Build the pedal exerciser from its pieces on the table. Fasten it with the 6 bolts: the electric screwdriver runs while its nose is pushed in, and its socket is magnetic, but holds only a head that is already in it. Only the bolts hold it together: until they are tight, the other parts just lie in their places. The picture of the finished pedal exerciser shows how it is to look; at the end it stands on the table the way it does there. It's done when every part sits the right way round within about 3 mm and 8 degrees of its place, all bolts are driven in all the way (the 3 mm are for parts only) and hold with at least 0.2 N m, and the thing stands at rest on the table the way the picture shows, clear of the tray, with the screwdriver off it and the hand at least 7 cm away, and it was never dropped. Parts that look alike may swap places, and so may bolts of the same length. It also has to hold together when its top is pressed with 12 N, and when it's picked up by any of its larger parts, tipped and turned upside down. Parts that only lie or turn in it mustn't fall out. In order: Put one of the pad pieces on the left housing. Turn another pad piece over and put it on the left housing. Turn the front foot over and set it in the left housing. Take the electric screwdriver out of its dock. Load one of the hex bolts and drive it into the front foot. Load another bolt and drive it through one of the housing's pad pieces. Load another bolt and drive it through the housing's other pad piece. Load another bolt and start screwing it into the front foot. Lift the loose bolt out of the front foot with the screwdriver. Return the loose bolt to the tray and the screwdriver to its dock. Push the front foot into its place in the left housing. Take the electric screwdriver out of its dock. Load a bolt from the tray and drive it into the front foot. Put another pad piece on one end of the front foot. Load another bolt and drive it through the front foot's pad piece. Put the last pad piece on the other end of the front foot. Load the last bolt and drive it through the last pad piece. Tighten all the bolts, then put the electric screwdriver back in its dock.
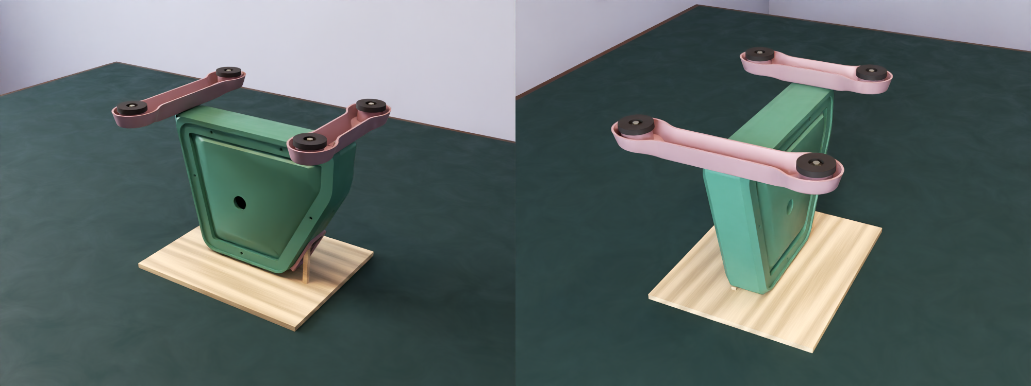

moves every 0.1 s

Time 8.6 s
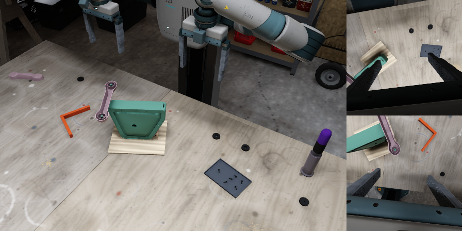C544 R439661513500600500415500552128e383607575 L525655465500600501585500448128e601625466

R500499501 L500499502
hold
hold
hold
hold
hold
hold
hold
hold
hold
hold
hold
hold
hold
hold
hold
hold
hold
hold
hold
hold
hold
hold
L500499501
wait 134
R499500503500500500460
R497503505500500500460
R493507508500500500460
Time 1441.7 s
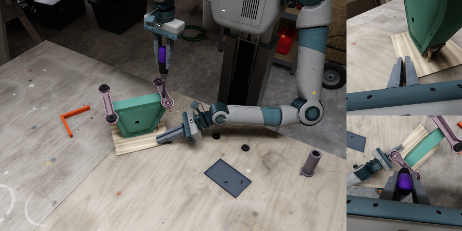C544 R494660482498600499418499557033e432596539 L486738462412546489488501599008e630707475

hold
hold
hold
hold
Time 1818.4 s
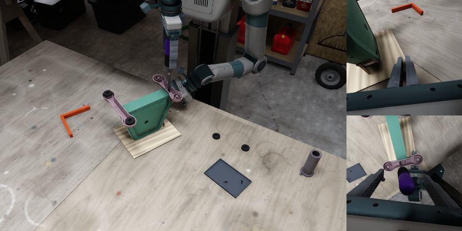C544 R498660493497600503478497598110e425586529 L480738506420555475470501596008e599718574

hold
hold
hold
hold
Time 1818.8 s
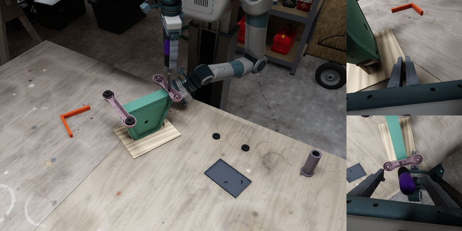C544 R498660493497600503478497598110e425586529 L480738506420555475470501596008e599718574

hold
hold
hold
hold
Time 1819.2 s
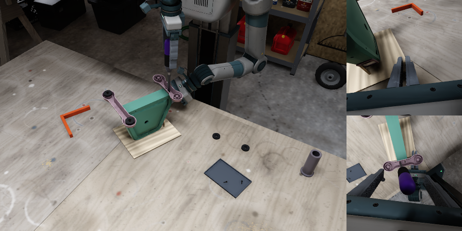C544 R498660493497600503478497598110e425586529 L480738506420555475470501596008e599718574

hold
hold
hold
hold
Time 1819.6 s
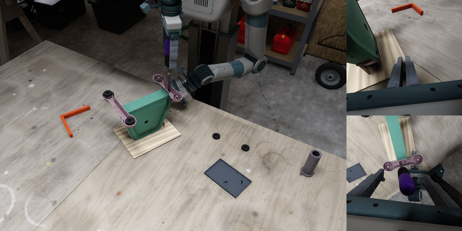C544 R498660493497600503478497598110e425586529 L480738506420555475470501596008e599718574

hold
hold
hold
hold
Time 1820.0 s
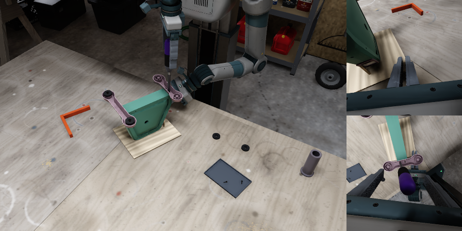C544 R498660493497600503478497598110e425586529 L480738506420555475470501596008e599718574

hold
hold
hold
hold
